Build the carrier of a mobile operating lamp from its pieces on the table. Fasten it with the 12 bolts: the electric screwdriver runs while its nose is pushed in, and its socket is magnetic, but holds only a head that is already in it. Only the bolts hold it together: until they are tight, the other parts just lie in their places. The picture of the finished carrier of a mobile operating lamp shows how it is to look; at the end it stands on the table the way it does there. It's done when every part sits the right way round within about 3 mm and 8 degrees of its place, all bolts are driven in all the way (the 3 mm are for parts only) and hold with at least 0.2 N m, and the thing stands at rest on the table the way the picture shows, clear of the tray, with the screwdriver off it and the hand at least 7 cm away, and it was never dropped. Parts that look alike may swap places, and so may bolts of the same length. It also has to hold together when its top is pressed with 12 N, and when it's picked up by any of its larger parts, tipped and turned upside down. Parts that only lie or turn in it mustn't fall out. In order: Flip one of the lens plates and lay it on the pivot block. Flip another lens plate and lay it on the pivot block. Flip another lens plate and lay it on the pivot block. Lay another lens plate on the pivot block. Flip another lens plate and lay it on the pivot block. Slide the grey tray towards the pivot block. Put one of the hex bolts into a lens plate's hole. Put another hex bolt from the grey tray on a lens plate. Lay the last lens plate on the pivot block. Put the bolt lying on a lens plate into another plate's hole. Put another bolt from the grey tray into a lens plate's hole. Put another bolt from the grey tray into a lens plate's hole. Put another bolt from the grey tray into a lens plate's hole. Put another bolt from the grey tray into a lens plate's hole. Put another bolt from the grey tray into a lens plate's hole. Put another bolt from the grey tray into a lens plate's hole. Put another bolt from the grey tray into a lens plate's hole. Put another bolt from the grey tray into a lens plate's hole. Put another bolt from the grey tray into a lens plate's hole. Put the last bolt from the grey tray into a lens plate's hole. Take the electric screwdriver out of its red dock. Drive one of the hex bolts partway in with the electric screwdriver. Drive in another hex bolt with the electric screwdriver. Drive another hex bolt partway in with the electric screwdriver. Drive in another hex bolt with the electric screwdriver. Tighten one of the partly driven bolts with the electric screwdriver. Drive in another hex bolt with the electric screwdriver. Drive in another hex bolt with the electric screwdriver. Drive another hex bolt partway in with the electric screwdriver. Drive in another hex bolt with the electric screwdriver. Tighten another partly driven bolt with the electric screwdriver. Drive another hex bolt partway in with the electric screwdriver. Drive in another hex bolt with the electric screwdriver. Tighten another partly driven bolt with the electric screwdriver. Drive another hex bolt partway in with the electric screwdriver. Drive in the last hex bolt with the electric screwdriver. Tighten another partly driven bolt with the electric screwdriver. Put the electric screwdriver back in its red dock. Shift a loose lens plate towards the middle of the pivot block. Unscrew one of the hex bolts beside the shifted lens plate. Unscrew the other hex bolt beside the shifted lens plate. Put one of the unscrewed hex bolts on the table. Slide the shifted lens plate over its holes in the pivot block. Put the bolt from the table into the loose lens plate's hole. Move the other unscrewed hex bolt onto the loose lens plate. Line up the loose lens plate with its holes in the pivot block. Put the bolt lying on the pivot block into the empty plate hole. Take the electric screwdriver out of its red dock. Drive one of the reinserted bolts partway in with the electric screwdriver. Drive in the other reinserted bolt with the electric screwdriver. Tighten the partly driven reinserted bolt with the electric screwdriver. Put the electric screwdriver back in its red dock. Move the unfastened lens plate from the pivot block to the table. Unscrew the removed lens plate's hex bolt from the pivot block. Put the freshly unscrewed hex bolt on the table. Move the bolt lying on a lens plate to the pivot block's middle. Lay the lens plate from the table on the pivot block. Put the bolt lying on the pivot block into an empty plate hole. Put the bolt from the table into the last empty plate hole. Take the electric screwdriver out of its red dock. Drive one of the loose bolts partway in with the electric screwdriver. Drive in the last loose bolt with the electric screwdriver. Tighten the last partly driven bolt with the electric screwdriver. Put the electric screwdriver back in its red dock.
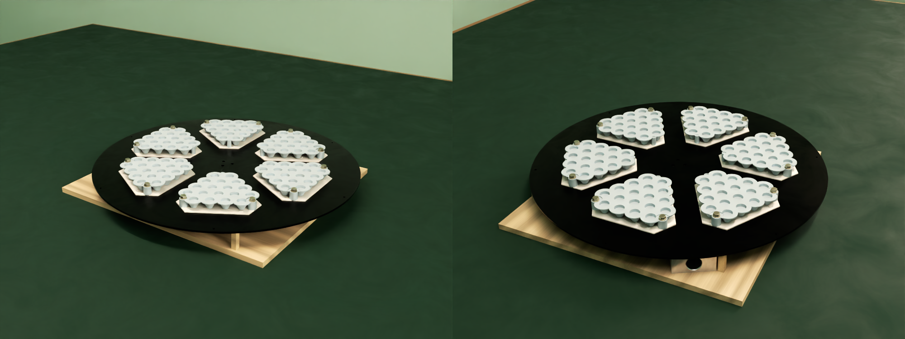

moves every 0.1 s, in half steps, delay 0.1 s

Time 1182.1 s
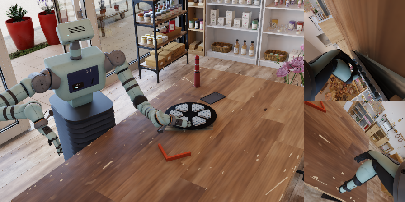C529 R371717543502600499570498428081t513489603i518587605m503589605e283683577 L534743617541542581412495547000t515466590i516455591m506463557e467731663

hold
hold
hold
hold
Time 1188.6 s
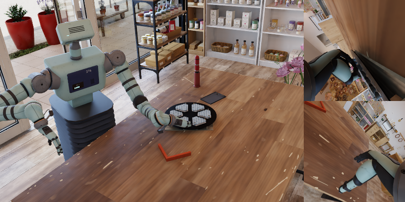C529 R371717543502600499570498428081t513489603i518587605m503589605e283683577 L534743617541542581412495547000t515468590i516453591m506463559e467731663

Lt500501501m499500502
L500496503t500505501i499495501
L500494503m500500501
Lt500504500i499496500m500500501
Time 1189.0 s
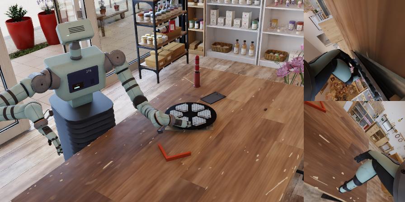C529 R371717543502600499570498428081t513489603i518587605m503589605e283683577 L533743617541542581412495547000t515470591i515451592m505463562e467731663

hold
hold
L499496499
L496490496
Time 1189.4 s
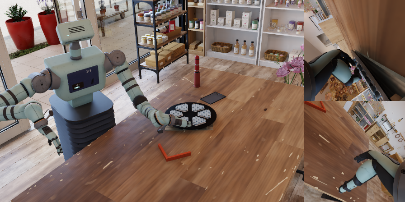C529 R371717543502600499570498428081t513489603i518587605m503589605e283683577 L533743617541542581412495547004t515473590i515448591m505463562e467730662

L494480491
L494468489
L492454489
L492448489
